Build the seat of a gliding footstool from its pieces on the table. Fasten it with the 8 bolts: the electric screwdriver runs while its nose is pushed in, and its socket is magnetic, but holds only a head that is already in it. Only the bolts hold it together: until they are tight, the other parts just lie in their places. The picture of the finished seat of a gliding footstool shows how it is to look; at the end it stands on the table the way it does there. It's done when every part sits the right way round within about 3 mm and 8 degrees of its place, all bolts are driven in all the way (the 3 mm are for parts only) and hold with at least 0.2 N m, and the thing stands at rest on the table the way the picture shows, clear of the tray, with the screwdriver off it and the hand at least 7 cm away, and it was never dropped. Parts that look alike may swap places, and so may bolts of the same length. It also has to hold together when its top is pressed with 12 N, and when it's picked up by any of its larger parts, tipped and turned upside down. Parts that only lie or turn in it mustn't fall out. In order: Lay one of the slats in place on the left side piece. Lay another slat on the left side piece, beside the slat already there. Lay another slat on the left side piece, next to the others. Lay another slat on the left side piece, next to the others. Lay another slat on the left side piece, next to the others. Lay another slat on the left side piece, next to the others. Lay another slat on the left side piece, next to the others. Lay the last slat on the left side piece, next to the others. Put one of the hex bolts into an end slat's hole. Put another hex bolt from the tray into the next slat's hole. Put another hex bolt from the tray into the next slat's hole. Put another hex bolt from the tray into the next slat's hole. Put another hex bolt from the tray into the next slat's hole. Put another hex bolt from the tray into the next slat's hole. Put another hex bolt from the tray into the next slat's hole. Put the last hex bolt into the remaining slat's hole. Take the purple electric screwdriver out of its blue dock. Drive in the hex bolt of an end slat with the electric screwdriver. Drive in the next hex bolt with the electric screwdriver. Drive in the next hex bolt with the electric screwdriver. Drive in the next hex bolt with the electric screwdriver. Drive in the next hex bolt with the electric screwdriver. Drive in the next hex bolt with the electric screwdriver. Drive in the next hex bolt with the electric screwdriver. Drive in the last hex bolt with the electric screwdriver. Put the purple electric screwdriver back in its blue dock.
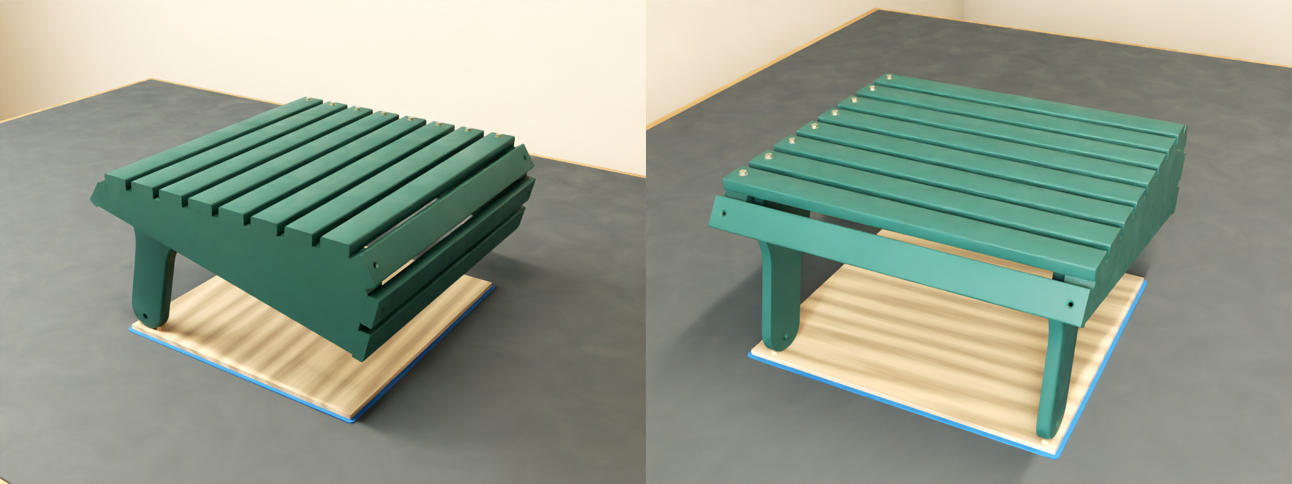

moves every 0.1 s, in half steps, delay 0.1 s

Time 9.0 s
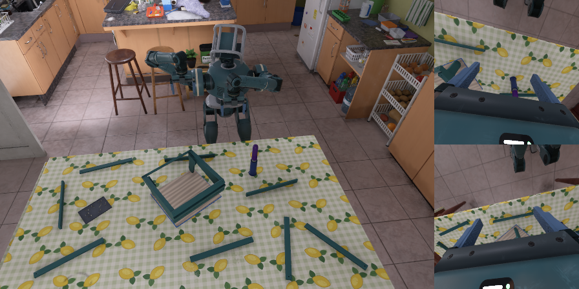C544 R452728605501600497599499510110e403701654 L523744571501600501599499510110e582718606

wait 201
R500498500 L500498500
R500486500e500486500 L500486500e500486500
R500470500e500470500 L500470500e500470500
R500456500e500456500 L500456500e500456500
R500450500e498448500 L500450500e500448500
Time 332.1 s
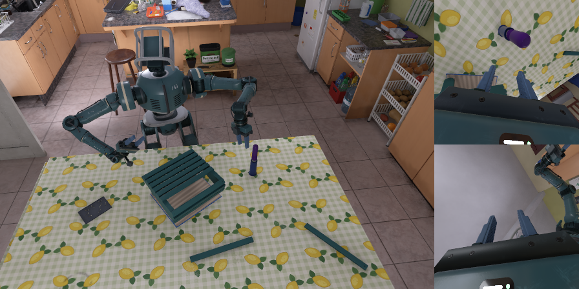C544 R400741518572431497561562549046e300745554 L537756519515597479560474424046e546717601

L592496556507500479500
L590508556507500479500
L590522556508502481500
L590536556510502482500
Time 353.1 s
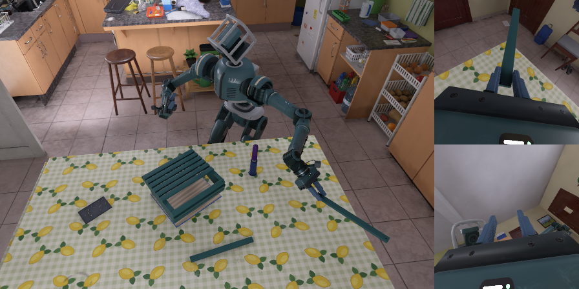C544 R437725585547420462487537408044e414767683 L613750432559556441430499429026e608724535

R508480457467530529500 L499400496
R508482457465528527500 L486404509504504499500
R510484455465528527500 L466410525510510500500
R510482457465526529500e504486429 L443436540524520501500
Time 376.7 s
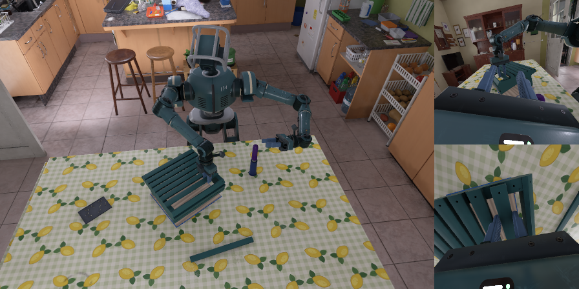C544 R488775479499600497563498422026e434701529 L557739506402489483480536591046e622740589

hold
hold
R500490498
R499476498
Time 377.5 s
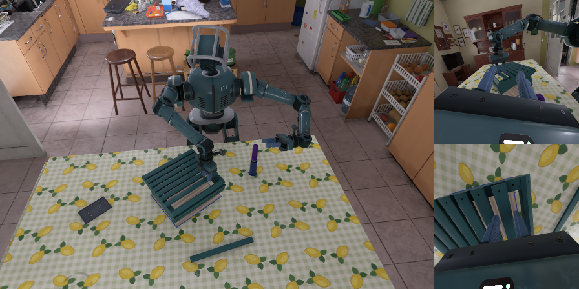C544 R488771479498600498563499422026e434699530 L557739506402489483480536591046e622740589

hold
hold
hold
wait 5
R500504500
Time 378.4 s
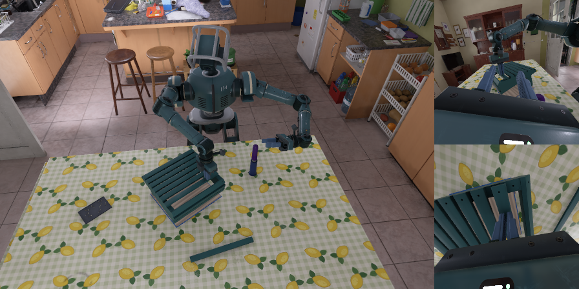C544 R488771479498600498563499422005e434700530 L557739506402489483480536591046e622740589

R500506500
R500508500
R500508500
R500508500
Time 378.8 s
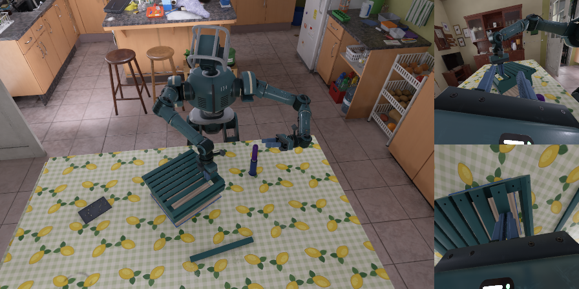C544 R488772479498600497563499422005e434700530 L557739506402489483480536591046e622740589

R500510502500500500500
R499508504
R499508506
R498508510
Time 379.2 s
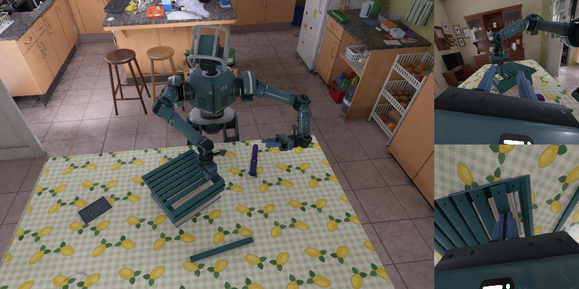C544 R488772479499600497563498422005e434700530 L557739506402489483480536591046e622740589

R498508510
R498508508
R496508507
R496508507
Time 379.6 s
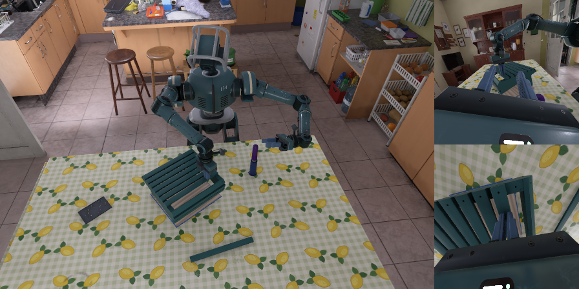C544 R488772481499600497563498422005e433699530 L557739506402489483480536591046e622740589

R495506505
hold
hold
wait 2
Re471552485
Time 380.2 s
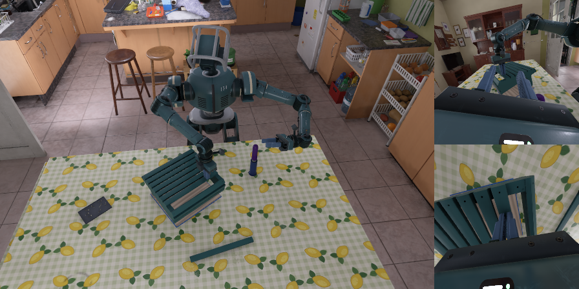C544 R488772481499600497563498422004e432699530 L557739506402489483480536591046e622740589

hold
hold
hold
hold
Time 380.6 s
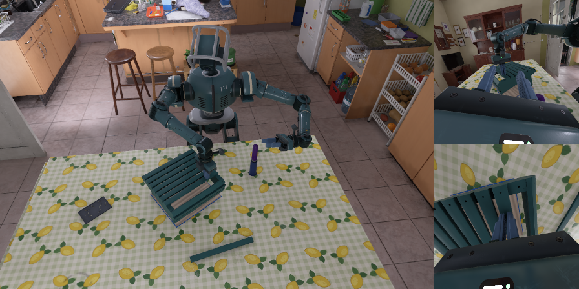C544 R487772481499600497563499422005e428705528 L557739506402489483480536591046e622740589

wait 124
R498504500
R497504503
R495504505
R494504507
hold
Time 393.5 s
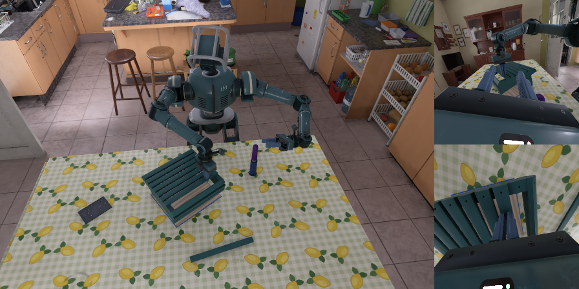C544 R487772482499600497563498422005e428705528 L557739506402489483480536591046e622740589

R498504500
R501506496
R503506495
R503500495 L508504500505498497500
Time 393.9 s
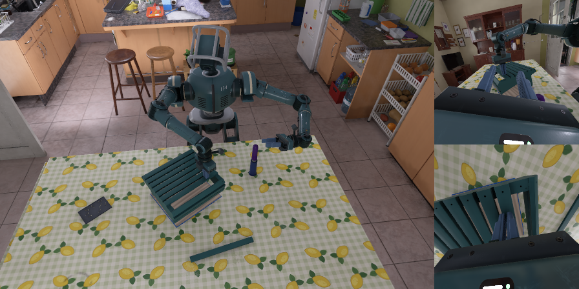C544 R487772482499600497563499422005e428705528 L557739506402489483480536591046e622740589

R503486495 L526514502514494491500
R500474498 L548526507526486485500
R500470500 L571538514537480480500
R500478500 L588548520545474475500
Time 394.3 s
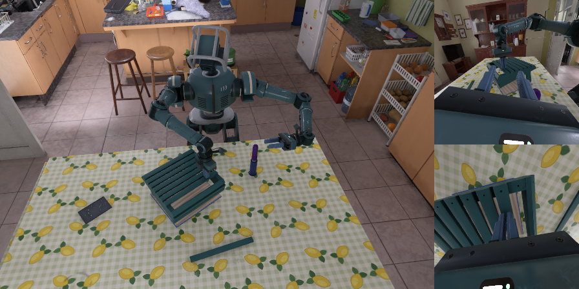C544 R487770481498600497563499422005e428704529 L562742507403497477477527594046e624738594

L594550520547468476500
L598550521548464478500
R500500500 L604548520546462478500
L604548520544460479500
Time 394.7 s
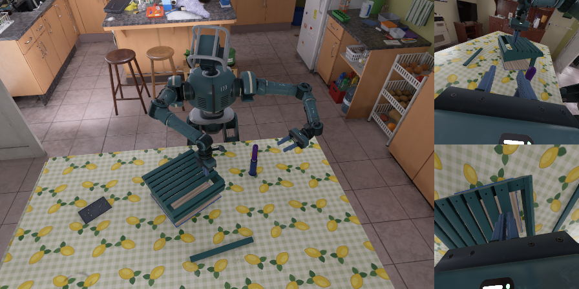C544 R487767481499600497563499422005e428703529 L582752511412525459458500591046e627731608

L603546516543458481500
L603546516541454483500
L603546518537450484500
L602548519534448485500
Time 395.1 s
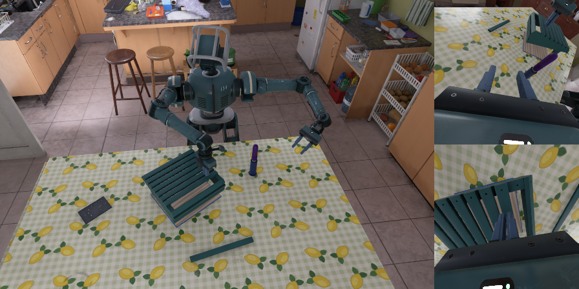C544 R487767481499600497563499422005e428703529 L605762514433552446430481569046e627726617

L604548522530446484500
L603544524528446486500
L603538524524444487500
L605538524522440487500
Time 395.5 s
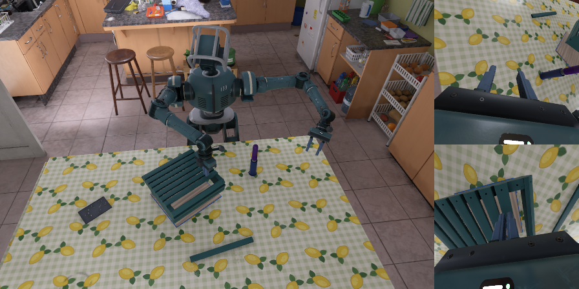C544 R487767481499600497563499422005e428703529 L627772519463571440407478531046e626723623

L607540525518440486500e498498510
L607542527514440485500
L604544528510438484500
L603542526506438483500
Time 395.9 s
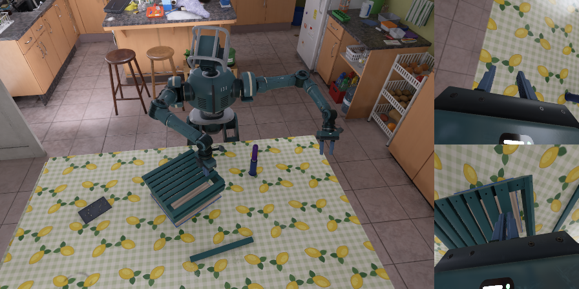C544 R487767481498600497563499422005e428703529 L651781524498581442402487485046e626722625

L603542524502438484500
L607540527498438483500
L610540531496440481500
L609540533493440478500
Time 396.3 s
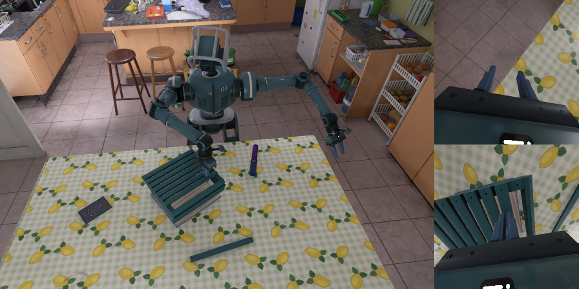C544 R487767481499600497563499422005e428703529 L674790529534580451419498442046e626723622

L607540533489440477500
L605538533485442476500e501540453
L600534531483446476500
L584526526485454476500
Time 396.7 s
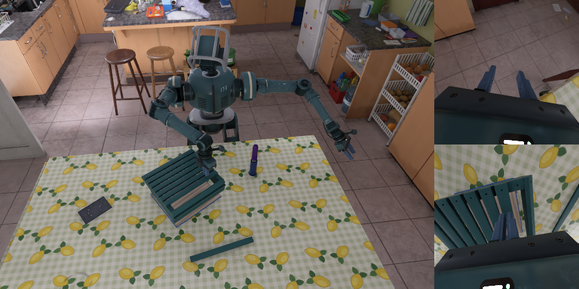C544 R487767481499600497563499422005e428703529 L698799536565569467452503412046e627731613

L559522520488466481500
L536512512493480488500
L515506506497490495500
L504502501
